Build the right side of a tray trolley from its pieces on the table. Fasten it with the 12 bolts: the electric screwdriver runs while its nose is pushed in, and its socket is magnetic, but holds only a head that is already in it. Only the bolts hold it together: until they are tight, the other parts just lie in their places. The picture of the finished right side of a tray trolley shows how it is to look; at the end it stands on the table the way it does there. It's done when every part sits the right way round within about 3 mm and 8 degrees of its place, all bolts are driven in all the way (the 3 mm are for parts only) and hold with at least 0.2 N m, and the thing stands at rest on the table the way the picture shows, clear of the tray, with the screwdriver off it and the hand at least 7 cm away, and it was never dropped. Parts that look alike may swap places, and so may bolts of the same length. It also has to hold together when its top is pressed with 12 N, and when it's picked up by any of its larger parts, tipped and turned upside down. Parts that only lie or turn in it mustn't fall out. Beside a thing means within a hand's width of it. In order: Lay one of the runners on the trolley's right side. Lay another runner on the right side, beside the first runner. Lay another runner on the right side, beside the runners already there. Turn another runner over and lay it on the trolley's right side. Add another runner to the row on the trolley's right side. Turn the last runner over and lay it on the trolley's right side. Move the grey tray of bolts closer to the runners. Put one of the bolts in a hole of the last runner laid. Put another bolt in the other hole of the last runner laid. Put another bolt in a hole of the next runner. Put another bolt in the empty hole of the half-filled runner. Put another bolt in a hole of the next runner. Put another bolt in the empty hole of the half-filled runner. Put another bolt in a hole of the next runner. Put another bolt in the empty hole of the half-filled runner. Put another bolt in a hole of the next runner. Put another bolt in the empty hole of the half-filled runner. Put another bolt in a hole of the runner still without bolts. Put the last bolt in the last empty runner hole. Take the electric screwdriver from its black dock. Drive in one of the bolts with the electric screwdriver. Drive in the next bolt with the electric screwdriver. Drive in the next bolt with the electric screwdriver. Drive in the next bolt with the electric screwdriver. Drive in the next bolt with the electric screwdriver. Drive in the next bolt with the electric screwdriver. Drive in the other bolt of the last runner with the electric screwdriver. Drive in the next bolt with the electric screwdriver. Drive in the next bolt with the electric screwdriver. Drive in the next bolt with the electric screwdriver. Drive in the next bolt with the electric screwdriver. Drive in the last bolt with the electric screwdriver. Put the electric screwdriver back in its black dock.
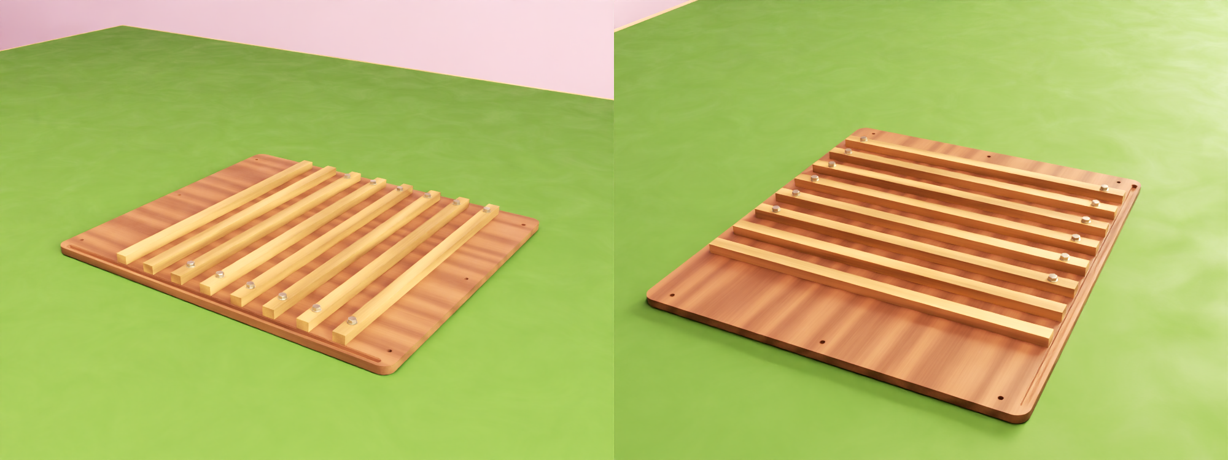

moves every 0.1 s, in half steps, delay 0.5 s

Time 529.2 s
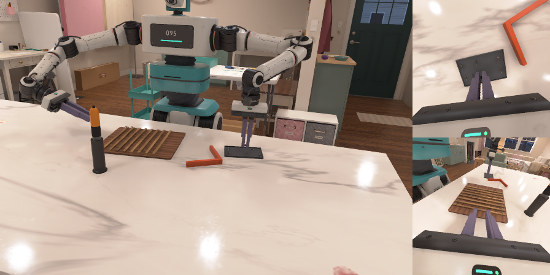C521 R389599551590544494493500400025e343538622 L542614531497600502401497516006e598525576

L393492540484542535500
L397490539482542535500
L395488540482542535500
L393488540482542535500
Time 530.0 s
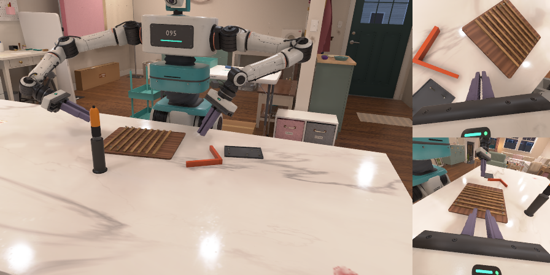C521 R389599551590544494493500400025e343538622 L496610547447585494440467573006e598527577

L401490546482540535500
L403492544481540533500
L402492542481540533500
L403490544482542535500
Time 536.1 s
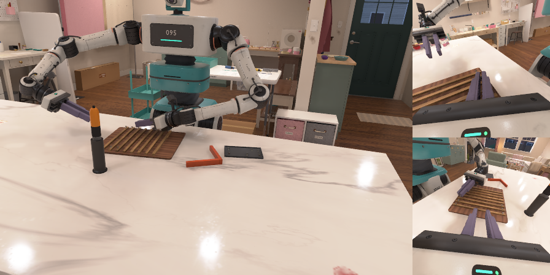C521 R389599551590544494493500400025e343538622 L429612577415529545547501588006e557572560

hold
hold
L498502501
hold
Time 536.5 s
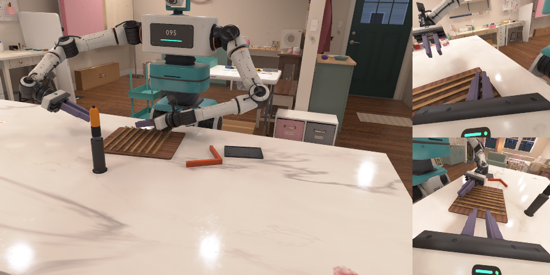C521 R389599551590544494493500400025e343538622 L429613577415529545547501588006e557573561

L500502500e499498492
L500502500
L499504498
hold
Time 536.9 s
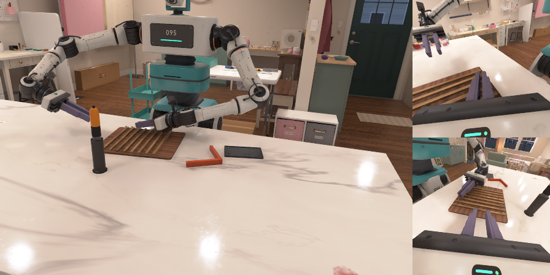C521 R389599551590544494493500400025e343538622 L429613577415529545547501588006e557573561

hold
hold
hold
hold
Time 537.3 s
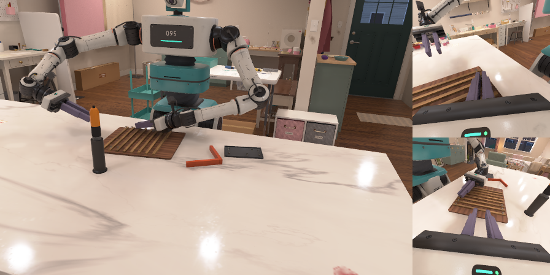C521 R389599551590544494493500400025e343538622 L429614577415529545547501588006e557573560

hold
hold
hold
hold
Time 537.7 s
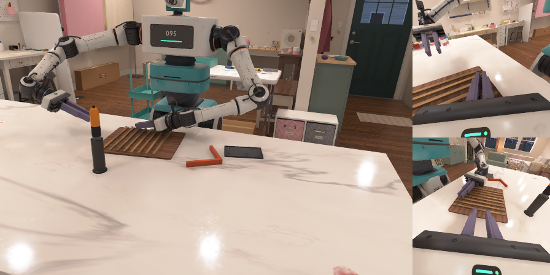C521 R389599551590544494493500400025e343538622 L429614577415529545547501588006e556573560

hold
hold
hold
hold
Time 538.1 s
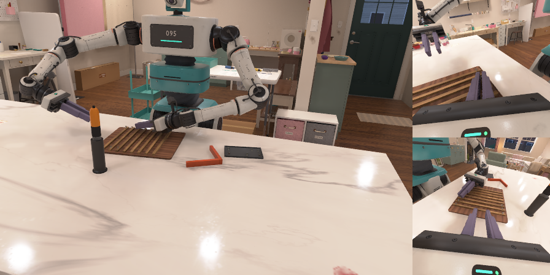C521 R389599551590544494493500400025e343538622 L429614577415529545547501588006e556573560

hold
hold
hold
hold
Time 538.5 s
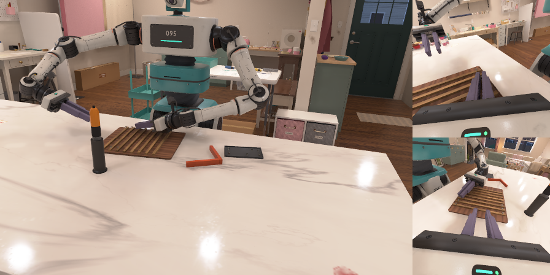C521 R389599551590544494493500400025e343538622 L429614577415529545547501588006e556573560

hold
hold
hold
hold
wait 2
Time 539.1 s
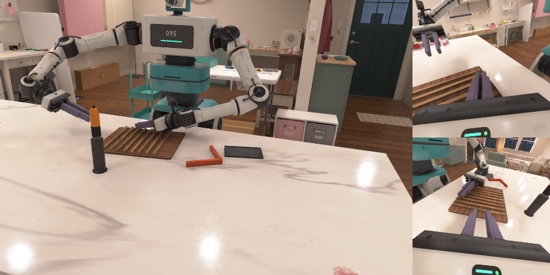C521 R389599551590544494493500400025e343538622 L429614577415529545547501588006e556573560

hold
hold
hold
hold
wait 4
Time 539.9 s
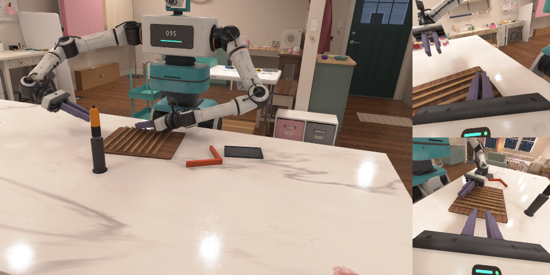C521 R389599551590544494493500400025e343538622 L429614577415529545547501588006e556573560

hold
hold
hold
hold
hold
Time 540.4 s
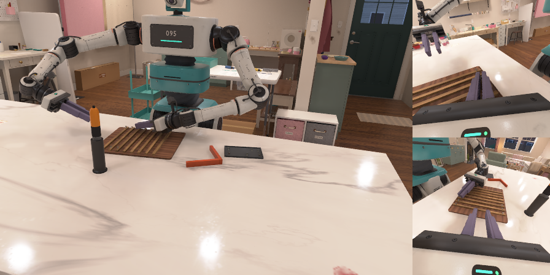C521 R389599551590544494493500400025e343538622 L429614577415529545547501588006e556573560

hold
hold
hold
hold
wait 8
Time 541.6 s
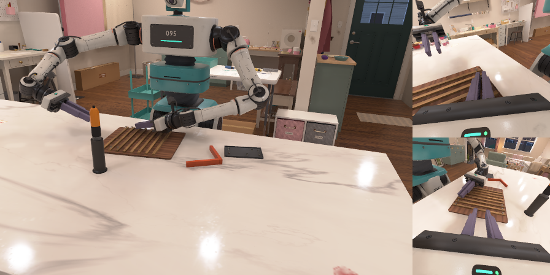C521 R389599551590544494493500400025e343538622 L429614577415529545547501588006e556573560

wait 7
L500500500500500500514
L500500500500500500507
hold
hold
hold
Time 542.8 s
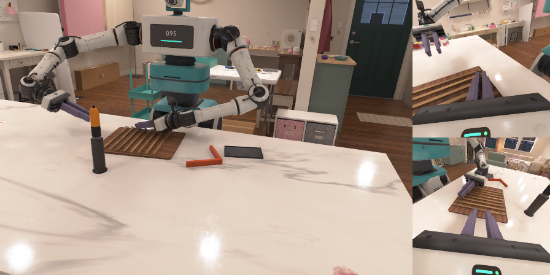C521 R389599551590544494493500400025e343538622 L429614577415529545547501588006e556573560

L504480499
L511456496497502499500
L539462485487510494500
L573482473477520488500
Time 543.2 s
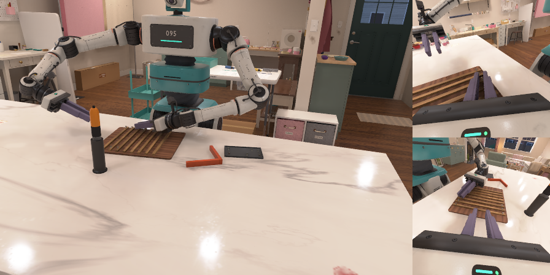C521 R389599551590544494493500400025e343538622 L429614577415529545547501588013e556573560

L592496465472526486500
L597502463470528484500
L600506460470528484500
L602508457470528484500
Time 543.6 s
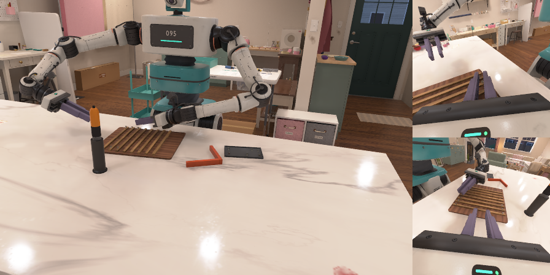C521 R389599551590544494493500400025e343538622 L431608576416531545548502588013e558570558

L602506457470528484500e533446498
L602504457470528484500
L599504456470528484500
L599506456469528483500
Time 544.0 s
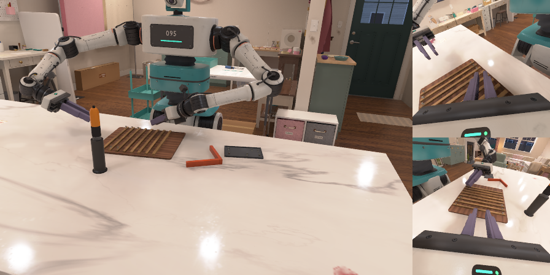C521 R389599551590544494493500400025e343538622 L451607568430550551564514575013e567557554

L601506455469526483500
L601508453470526484500
L601508453470528484500
L599508454470528484500
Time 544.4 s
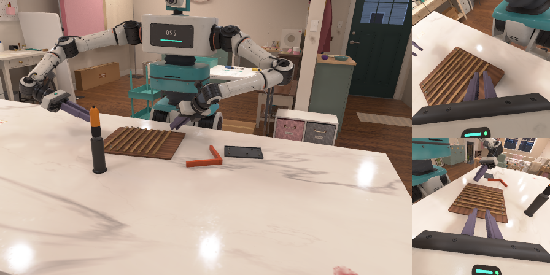C521 R389599551590544494493500400025e343538622 L476609557449571548581521554013e577544555

L599506454469528483500
L600504451469526483500
L599504448470526484500
L599506448470526484500
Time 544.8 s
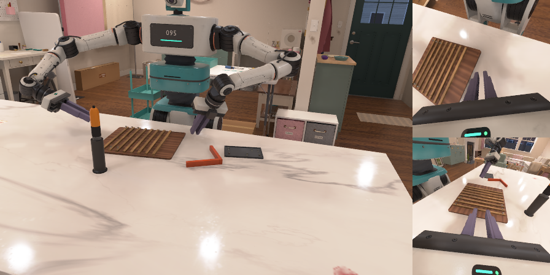C521 R389599551590544494493500400025e343538622 L495610549465585540591522535013e582539557

L599504449470526484500
L598502452470526484500
L582512459474522485500
L558530471482516489500
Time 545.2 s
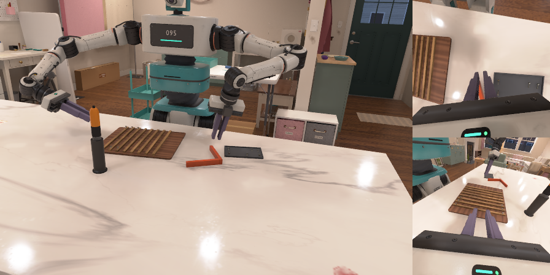C521 R389599551590544494493500400025e343538622 L517611538482596523598516511013e589533563

L531534484490508495500
L511526494
L502516499
L498512501
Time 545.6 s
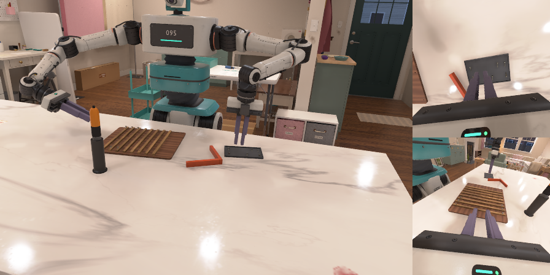C521 R389599551590544494493500400025e343538622 L539612527496600503599505489013e596528572

L498512501
L500510500
L502506499
hold
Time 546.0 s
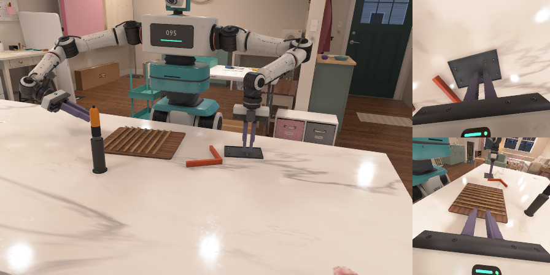C521 R389599551590544494493500400025e343538622 L545618524499600497599500483013e597527575

hold
hold
hold
hold
